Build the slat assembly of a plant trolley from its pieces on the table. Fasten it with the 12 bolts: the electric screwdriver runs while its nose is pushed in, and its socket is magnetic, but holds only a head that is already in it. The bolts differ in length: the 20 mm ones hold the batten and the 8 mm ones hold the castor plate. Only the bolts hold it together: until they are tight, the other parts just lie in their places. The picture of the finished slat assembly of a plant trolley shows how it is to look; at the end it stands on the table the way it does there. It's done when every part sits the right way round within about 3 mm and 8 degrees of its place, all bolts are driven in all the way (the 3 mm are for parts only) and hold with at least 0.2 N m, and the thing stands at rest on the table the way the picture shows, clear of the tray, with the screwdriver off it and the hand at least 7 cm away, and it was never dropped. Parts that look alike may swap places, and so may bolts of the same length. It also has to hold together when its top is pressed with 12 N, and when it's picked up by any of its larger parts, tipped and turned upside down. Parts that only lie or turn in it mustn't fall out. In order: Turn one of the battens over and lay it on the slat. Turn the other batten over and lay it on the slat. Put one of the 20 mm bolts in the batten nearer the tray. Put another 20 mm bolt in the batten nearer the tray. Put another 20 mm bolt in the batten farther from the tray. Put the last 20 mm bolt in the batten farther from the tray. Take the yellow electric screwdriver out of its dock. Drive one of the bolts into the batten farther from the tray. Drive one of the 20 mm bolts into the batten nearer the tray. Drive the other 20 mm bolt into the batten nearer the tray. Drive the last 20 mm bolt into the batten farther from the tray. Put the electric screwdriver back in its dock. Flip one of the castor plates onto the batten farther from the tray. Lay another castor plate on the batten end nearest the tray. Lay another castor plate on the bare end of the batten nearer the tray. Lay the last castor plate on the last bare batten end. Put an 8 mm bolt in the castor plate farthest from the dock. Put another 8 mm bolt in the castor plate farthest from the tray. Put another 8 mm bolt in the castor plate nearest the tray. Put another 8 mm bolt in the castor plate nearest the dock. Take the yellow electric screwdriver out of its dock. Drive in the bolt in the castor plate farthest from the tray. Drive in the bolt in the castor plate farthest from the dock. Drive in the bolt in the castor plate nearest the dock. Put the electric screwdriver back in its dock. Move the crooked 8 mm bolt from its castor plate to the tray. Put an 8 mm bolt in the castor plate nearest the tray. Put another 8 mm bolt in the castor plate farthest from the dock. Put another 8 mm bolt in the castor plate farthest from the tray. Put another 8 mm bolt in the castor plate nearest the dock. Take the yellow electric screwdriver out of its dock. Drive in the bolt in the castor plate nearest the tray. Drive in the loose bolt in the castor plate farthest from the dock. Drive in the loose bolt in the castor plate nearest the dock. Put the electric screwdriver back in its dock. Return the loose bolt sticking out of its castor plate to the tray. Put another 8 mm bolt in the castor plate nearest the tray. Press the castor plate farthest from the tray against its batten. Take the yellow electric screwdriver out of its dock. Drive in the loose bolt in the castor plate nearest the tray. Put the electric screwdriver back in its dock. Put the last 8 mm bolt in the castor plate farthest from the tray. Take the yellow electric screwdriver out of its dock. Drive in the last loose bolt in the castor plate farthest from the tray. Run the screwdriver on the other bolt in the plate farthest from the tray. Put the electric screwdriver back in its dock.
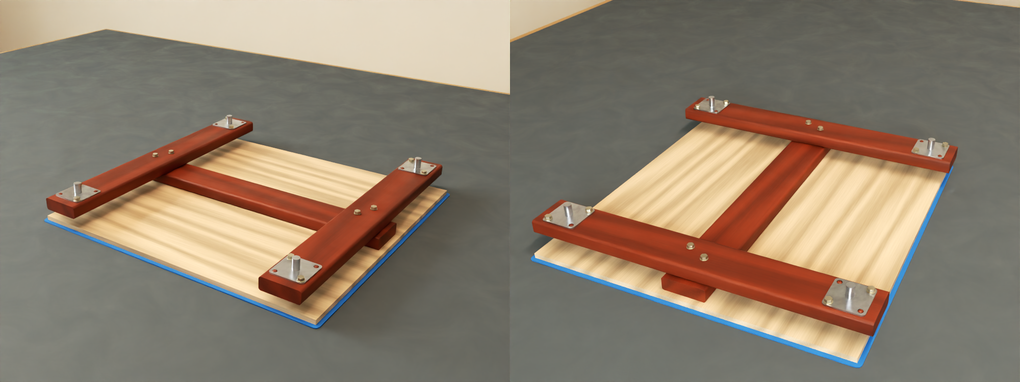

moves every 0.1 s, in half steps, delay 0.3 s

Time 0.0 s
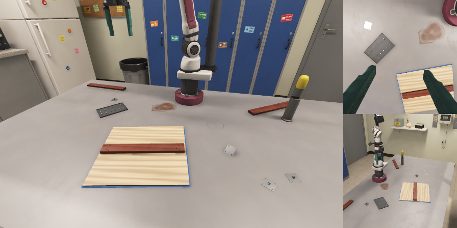C531 R445517443500600500596500471080

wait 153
R500500500500500500497
R496504504500504500507
R493512513500508500496
R488524525500516500500
R482534535500522500496
R477546550500530502500
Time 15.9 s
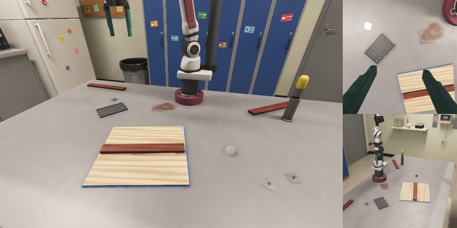C531 R444517444500600499595500469077

R474556562500538502496
R473562568500544502500
R473566572502546502500
R473568574502548502500
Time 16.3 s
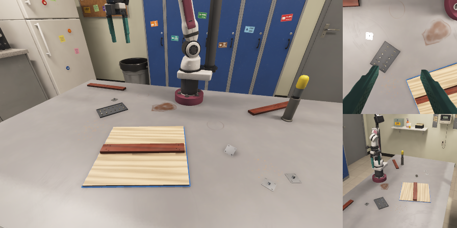C531 R440526453499600499588500452067

R471568574500546502500
R469570574500546502500
R469574572502546502500
R471574568502546502500
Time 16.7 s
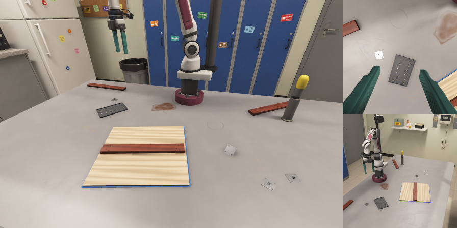C531 R434542470499600498563500423067

R474572564502544502500
R474572564502544504500
R475574568502544504500
R473574570502544502500
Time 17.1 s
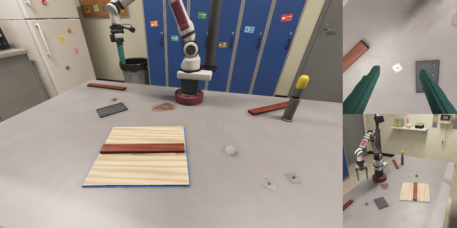C531 R428558485498600499534499406067

R469572568502544502500
R468574564502542504500
R472576560502540504500
R476572554502536502500
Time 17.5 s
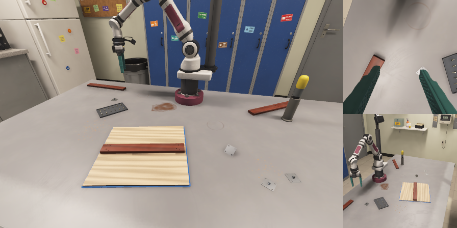C531 R423572498498600500506500400067

R479566548500530502500
R485554537502522504500
R490542525502516502500
R493528515502510502500
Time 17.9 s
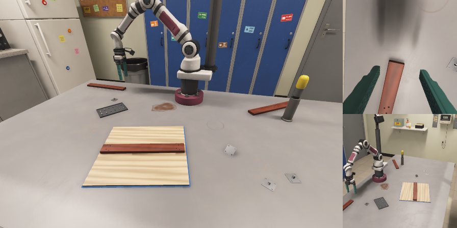C531 R418588510498600500478500402067

R496518506
R498510502
R498506500
hold
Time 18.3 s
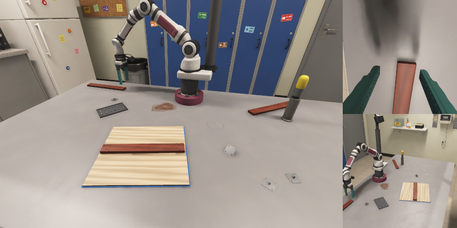C531 R416596515497600501468500405067

R500500500
hold
hold
hold
hold
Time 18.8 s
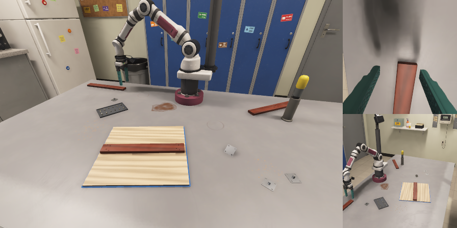C531 R416597515496600502468500405067

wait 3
R498506496
R494512494
R489518493
R487524491
R487528491
R489528493
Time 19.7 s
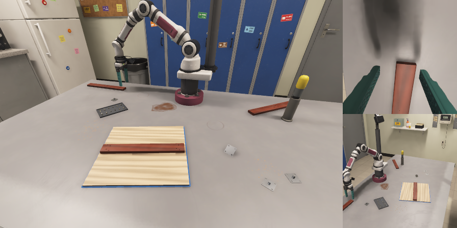C531 R415599514496600502468500405067

R494526496
R496522498
R498514498
R500510498
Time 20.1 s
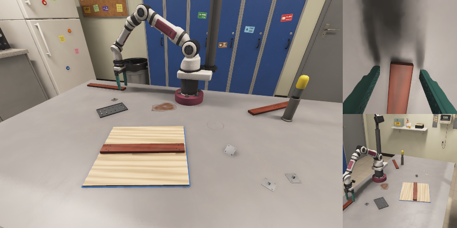C531 R413605512497600502468500405067

hold
hold
hold
R500500500500500500497
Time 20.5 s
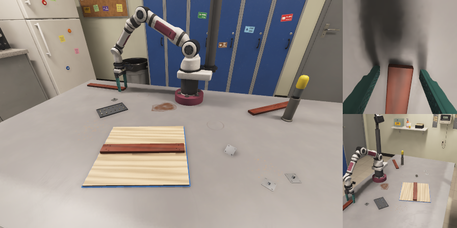C531 R412608512496600502468500405067

R500500500500500500496
R500500500500500500508
R500500500500500500497
hold
hold
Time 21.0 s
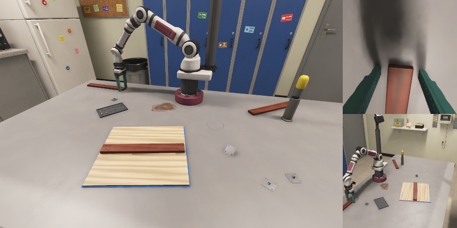C531 R412608512496600502468500405063

R500500500500500500497
hold
R500500500500500500497
hold
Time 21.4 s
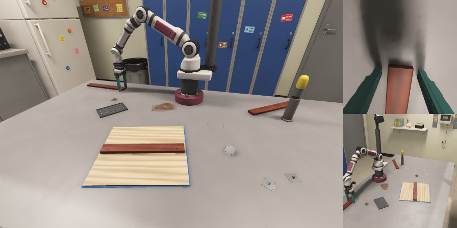C531 R412608512496600502468500405057

R500500500500500500497
hold
R500500500500500500497
hold
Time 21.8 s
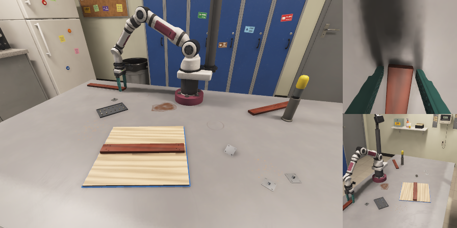C531 R412608512496600502468500405051

R500500500500500500497
hold
R500500500500500500497
hold
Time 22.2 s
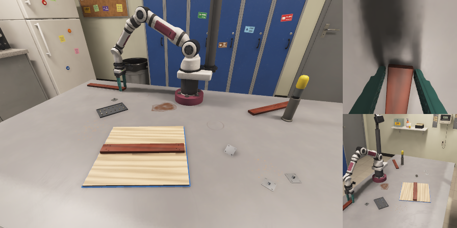C531 R412608512496600502468500405045

R500500500500500500497
hold
hold
hold
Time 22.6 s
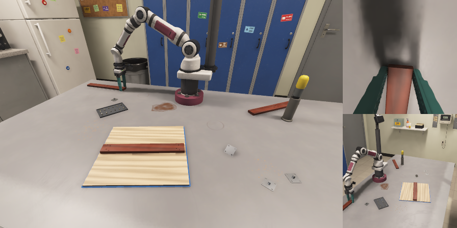C531 R412608512496600502468500405040

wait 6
R498494500
R498484500500500504500
R496466500503500508500
R494446502503500512500
R490430505505500516500
R488420505505500518500
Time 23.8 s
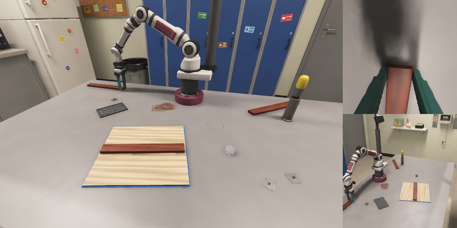C531 R412605512494600502468500405040

R482414505507500520500
R476410508507500520500
R470412508505500520500
R463416511505500522500
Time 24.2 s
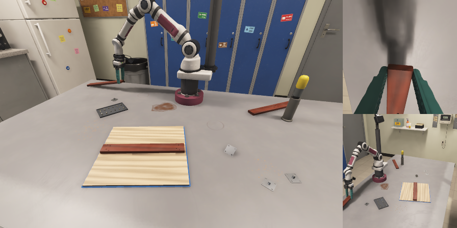C531 R410592513484599505468500405040

R457418515507500522500
R451418517507500522500
R445420518508500524500
R439424516508500524500
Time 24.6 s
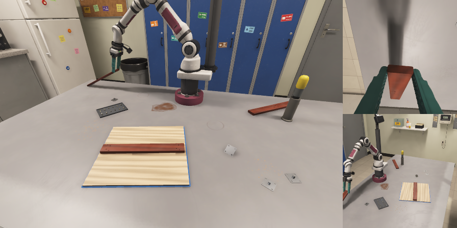C531 R404573515469595510468500405040

R439430516507500522500
R445440518507500520500
R457456515505500516500
R471472510503500512500
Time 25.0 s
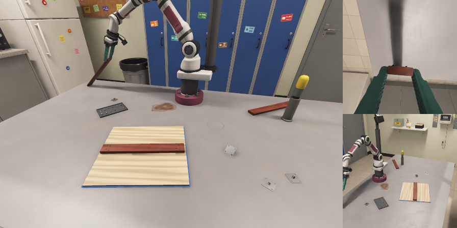C531 R391554519453587516468500405040

R482486505
R492494503500500504500
hold
hold
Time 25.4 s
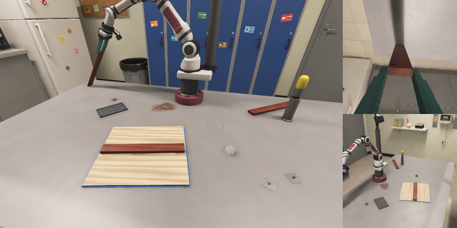C531 R383546522445582518468500405041

hold
hold
hold
hold
R498500500500500500490
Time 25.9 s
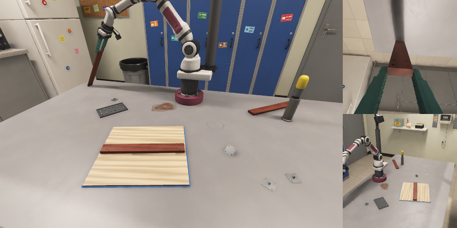C531 R382546522444581519468499405040

R498500500500500500490
R496500502500500500490
R492496505
R484490507
R473484510500502502500
R469482510496508504500
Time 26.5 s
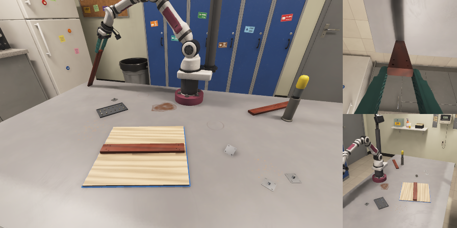C531 R382545522445581518468499405040

R471480510488518507500
R478484507479532509500
R486490505469546512500
R492494503463558515500
